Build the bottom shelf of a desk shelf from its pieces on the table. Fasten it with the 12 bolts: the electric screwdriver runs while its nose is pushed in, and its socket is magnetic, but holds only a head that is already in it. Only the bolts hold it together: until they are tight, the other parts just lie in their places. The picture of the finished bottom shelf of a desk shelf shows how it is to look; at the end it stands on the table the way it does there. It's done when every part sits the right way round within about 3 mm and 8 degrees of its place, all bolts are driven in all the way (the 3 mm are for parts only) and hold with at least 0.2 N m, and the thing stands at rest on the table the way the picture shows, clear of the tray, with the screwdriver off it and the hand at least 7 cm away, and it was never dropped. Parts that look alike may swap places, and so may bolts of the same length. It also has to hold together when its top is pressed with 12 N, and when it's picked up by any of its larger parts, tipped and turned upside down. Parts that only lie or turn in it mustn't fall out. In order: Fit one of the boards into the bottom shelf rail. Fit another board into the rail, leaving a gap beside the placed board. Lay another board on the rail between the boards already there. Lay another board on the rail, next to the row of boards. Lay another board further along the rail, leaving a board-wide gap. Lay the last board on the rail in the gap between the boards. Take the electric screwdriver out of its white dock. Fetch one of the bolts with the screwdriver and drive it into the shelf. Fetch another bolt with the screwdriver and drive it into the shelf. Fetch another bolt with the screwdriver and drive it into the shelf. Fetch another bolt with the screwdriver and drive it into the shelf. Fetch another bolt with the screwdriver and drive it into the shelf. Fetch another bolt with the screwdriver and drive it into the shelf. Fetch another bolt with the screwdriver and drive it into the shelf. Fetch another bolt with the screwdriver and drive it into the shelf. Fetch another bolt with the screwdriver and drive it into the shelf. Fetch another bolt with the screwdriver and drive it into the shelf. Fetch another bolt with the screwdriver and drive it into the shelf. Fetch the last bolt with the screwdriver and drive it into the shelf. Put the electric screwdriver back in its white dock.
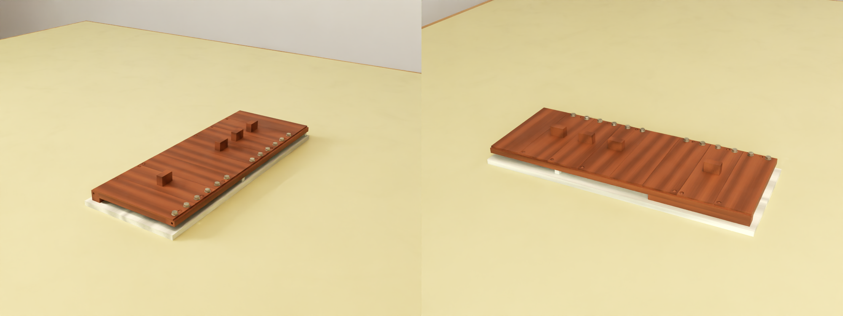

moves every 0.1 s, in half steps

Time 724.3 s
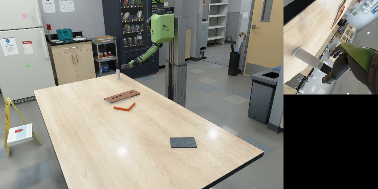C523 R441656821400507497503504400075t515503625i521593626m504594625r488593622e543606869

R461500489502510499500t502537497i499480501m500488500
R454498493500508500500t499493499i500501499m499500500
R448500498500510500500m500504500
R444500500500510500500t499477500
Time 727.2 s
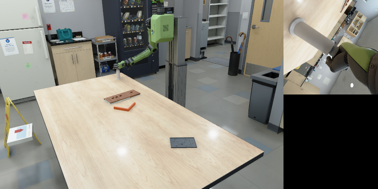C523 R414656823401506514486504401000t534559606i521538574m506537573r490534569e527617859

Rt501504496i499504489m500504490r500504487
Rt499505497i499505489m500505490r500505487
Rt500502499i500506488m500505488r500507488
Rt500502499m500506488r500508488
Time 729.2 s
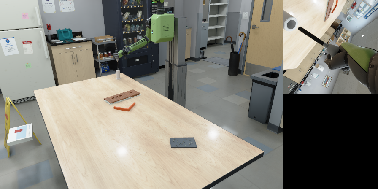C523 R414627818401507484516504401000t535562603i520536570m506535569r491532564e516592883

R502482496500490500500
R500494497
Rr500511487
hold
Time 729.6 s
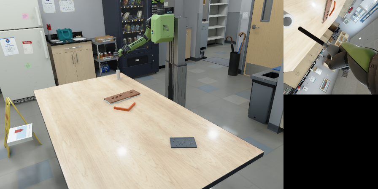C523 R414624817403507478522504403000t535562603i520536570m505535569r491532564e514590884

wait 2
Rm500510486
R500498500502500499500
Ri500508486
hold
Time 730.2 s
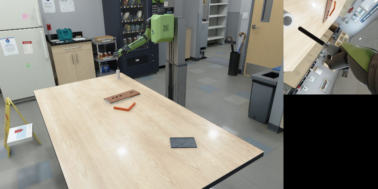C523 R414624817403507478522504403000t535562603i520536570m505535569r491532564e514590885

R502500499r499511488
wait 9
Rm500510487
hold
hold
hold
R500498497496500495500
R502496496491500489500
R504496492485500484500
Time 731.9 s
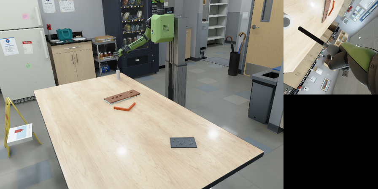C523 R414624817403509478522501402000t535562603i520536570m505535569r491532564e514590885

R506496488478500479500
R507494487476500476500r500512488
R507494487476500473500
R506494488476500473500
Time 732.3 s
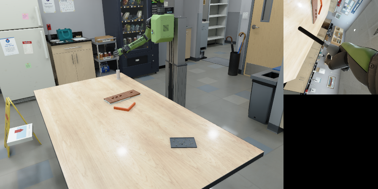C523 R415624815405521476521481404000t535562603i520536570m505535569r491532564e513590885

R506494488474500472500
R507494489474500472500
R507494489476500473500
R509494488476500473500
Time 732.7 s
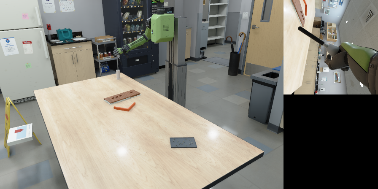C523 R417624812411534471515460409000t535562603i520536570m505535569r491532564e513590884

R509496488476498473500
R507496489476498473500
R505494491476500473500
R507492489476500473500
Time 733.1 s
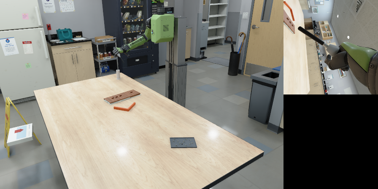C523 R418623810419545463506443418000t535562603i520536570m505535569r491532564e513590884

R507494489478500472500r499511488
R508494491478500472500
R508494491478500472500
R508492491476500473500
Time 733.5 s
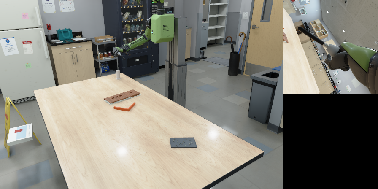C523 R420623808428553455495431427000t535562603i520536570m505535569r491532564e512590884

R507492489476500473500
R508492491478500472500
R508494491478500472500
R508492491478500472500
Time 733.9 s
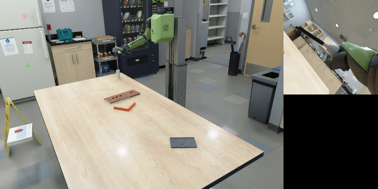C523 R422622805441558445478422442000t535562603i520536570m505535569r491532564e513590884

R508494491478498472500
R507492492478498472500
R507492492478500472500
R508492494478500472500
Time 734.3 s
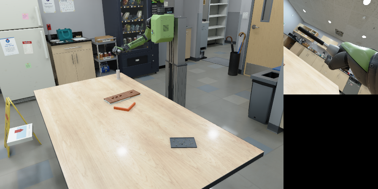C523 R424621803452559435464419453000t535562603i520536570m505535569r491532564e512590884

R508494494478500472500
R508494494478500472500i501508487
R508492494478500472500
R508492494479500470500
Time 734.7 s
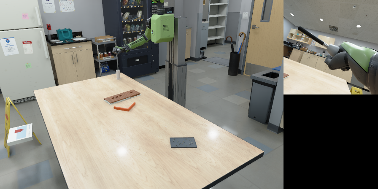C523 R426619802466556424445423468000t535562603i520536570m505535569r491532564e513591884

R508492494479500470500
R508494494480500475500
R508494497484500479500
R504496499492500486500
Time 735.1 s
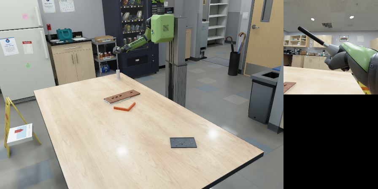C523 R428618800476550417432430478000t535562603i520536570m505535569r491532564e513591883

hold
hold
R499498498500500500500
Ri500508487
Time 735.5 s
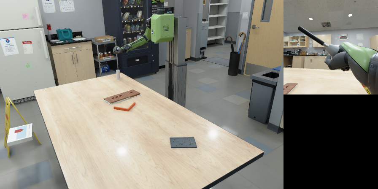C523 R428618800477549416430432479000t535562603i520536570m505535569r491532564e514591884

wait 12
Rm501510487
hold
hold
hold
hold
Rm500510486
hold
hold
hold
hold
Rm499510487
hold
hold
hold
hold
hold
hold
hold
hold
hold
Rm500510486
hold
hold
hold
hold
hold
hold
hold
hold
hold
hold
Rm501510486
hold
hold
hold
hold
hold
Rm500510487
hold
hold
Ri500508486
Rm499510486
hold
hold
hold
hold
hold
hold
hold
Rm500510487
hold
hold
hold
hold
hold
Ri500508487
hold
hold
Rm501510486
hold
hold
hold
hold
Ri501508487
hold
Rm500510487
hold
hold
Rm499510486
hold
hold
Ri500508487
hold
hold
hold
B500500501
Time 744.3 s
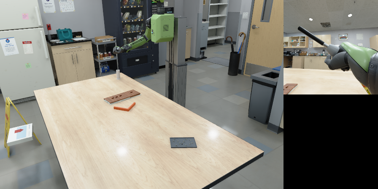C523 R428618800477549416430432480000t535562603i520536570m505535569r491532564e514591883

R502498496 B500500505
R504496495 B500500511
R505492491502498499500m500510487 B500500518
R506488488 B500500524
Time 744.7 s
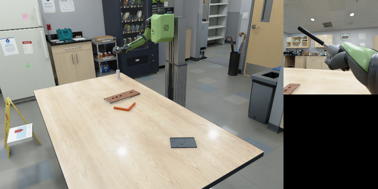C523 R429617794481549415430432477000t535562603i520536570m505535569r491532564e511591882

R507488487501496502500 B500500530
R509488488 B500500536
R509488488 B500500542
R510488487502498499500 B500500548
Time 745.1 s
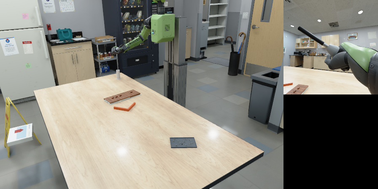C523 R430614778491549413435432468000t535562603i520536570m505535569r491532564e500590878

R510488490502496499500 B500500553
R508488491 B500500558
R508490491m501510486 B500500563
R509492493501498502500 B500500568
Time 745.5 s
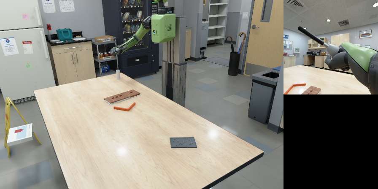C523 R434612755508549413442432456000t535562603i520536570m506535569r491532564e484589868

R511492494501496502500 B500500572
R509492495 B500500575
R508492494502498499500 B500500578
R506492495502498499500 B500500581
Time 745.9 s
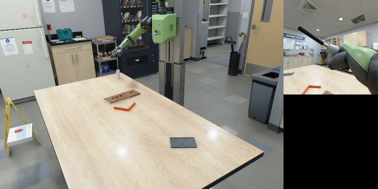C523 R444611728529549418454432443000t535562603i520536570m506535569r491532564e466588850

R508494497m500510487 B500500584
R506494498501498502500 B500500585
R506496498 B500500587
R506496498 B500500588
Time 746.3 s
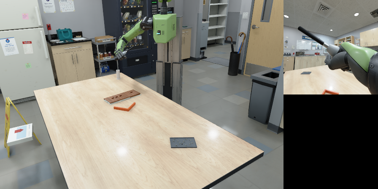C523 R461610702549550428471432433000t535562603i520536570m506535569r491532564e450587826

R506496501 B500500589
R503498500500498500500m499510486 B500500589
R503498500 B500500589
R502500499 B500500587
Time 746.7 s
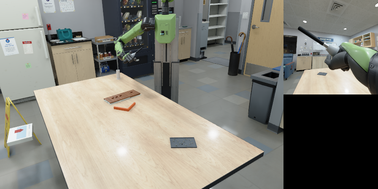C523 R485610681566549444489432428000t535562603i520536570m505535569r491532564e442588798

R500498500 B500500585
R497500500 B500500583
R497500500501502502500 B500500581
R499502498 B500500579
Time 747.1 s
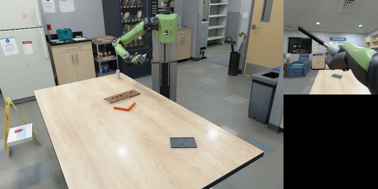C523 R507610668576549459505432427000t535562603i520536570m505535569r491532564e441587770

R499504498 B500500575
R496504498500502500500m500510487 B500500572
R495504496 B500500567
R494506495500502500500 B500500562
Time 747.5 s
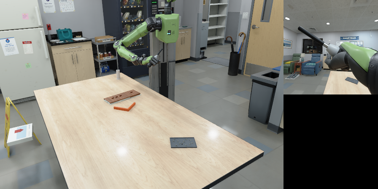C523 R533611659584549476520432430000t535562603i520536570m505535569r491532564e446588746

R494506495501502502500 B500500557
R492506493501504502500 B500500552
R492508493 B500500547
R492508493500502500500 B500500542
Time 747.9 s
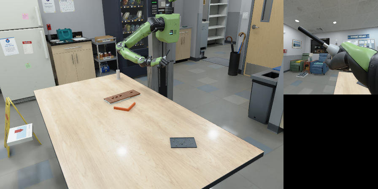C523 R550613656586549487529432433000t535562603i520536570m505535569r491532564e453589730

R492508493500502500500 B500500536
R491508492i501508487 B500500529
R491508492501504502500m501510486 B500500522
R491510492 B500500516
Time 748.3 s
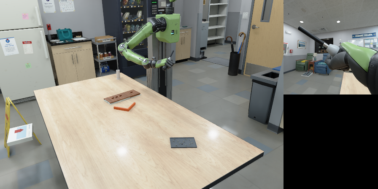C523 R558615654587549493533432434000t535562603i520536570m506535569r491532564e458590722

R489510493 B500500510
R490510490498502501500
R490510490 B505500501
R492508493500502500500 B513500500
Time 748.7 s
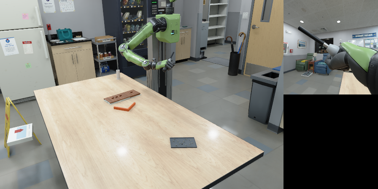C523 R558617652587549493533432435000t535562603i520536570m506535569r491532564e460591719

R498506494m500510487 B523500500
B532500500
Ri500508487 B540500500
B547500500
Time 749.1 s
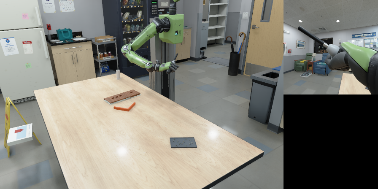C523 R565618638587549492533432435000t535562603i520536570m506535569r491532564e466591709

Rm499510487 B553500500
B559500500
B564500500
B569500500
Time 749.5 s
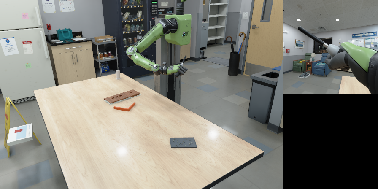C523 R577618616587549493533432435000t535562603i520536570m505535569r491532564e479591688

B571500501
B573500501
B573500501
B571500500
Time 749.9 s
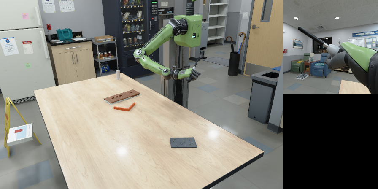C523 R593618590587549493533432435000t535562603i520536570m505535569r491532564e494591662

Rm500510487 B569500500
B566500500
B562500501
B557500501
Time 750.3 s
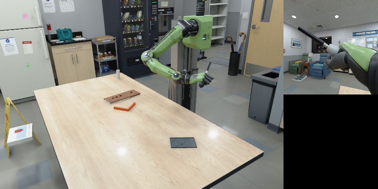C523 R607618566587549493533432435000t535562603i520536570m505535569r491532564e508591637

B551500501
B543500500
B535500500
B527500500
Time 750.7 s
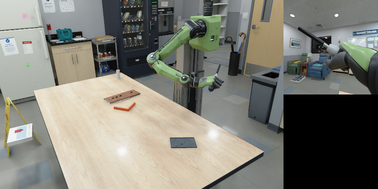C523 R616618551587549493533432435000t535562603i520536570m505535569r491532564e518591621

B518500500
B509500500
Rm501510487
hold
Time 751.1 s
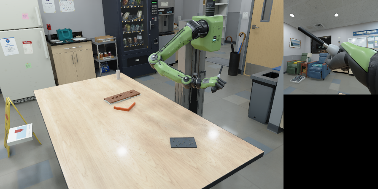C523 R618618548587549493533432435000t535562603i520536570m506535569r491532564e520591617

hold
Ri501508487
hold
Rm500510487
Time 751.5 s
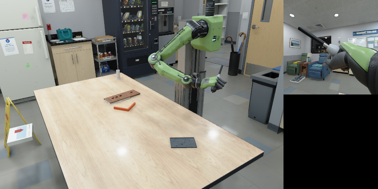C523 R618618548587549493533432435000t535562603i520536570m506535569r491532564e520591617

hold
hold
hold
hold
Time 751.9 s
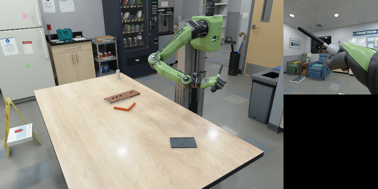C523 R618618548587549493533432435000t535562603i520536570m506535569r491532564e520591617

R500498500m499510487
hold
Ri500508487
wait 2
R499502498497502502500
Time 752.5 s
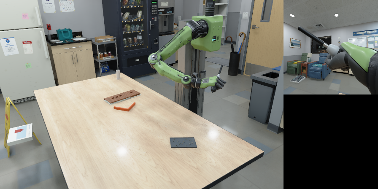C523 R618618548587549493533432435000t535562603i520536570m505535569r491532564e520591617

R491508489491504507500
R484514479483504511500m500510487
R477520470475506514500
R472526464471508518500
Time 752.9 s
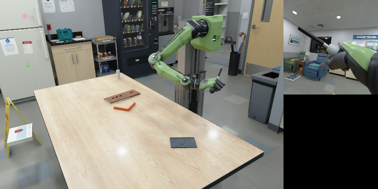C523 R614621544583553484535427442000t535562603i520536570m505535569r491532564e521592617

R469528461469508522500
R468526462469508522500
R468526462470508521500
R467526465470508521500
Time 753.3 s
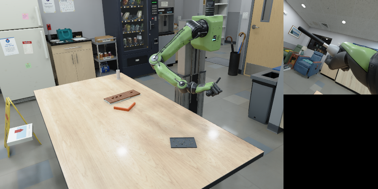C523 R608626536575558469542421455000t535562603i520536570m505535569r491532564e522593616

R466526463470508523500
R465524461470510523500
R463522463472510522500i501508487
R463522465472508522500m501510487
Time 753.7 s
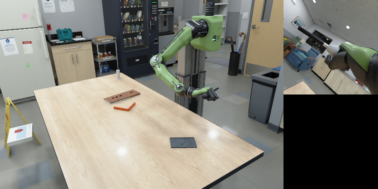C523 R599632527562560449553421471000t535562603i520536570m505535569r491532564e524595615

R461522467473508524500
R463522468473508524500
R461524467474510525500
R461522467474510525500m500510487
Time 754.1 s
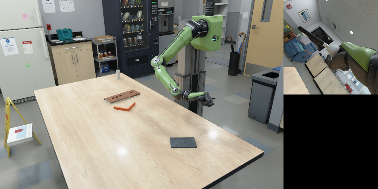C523 R591636520550558435563425482000t535562603i520536570m506535569r491532564e525596614

R460522468474510525500
R458522469475510527500
R458520472475510527500
R458520472475510527500
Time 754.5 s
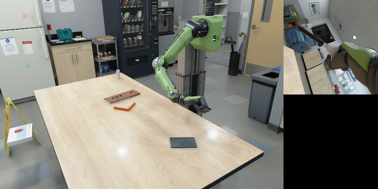C523 R580641512533550420577437492000t535562603i520536570m506535569r491532564e528598613

R458520472476510528500
R458520472476510528500m499510487
R456520473478510527500
R458518475479510529500
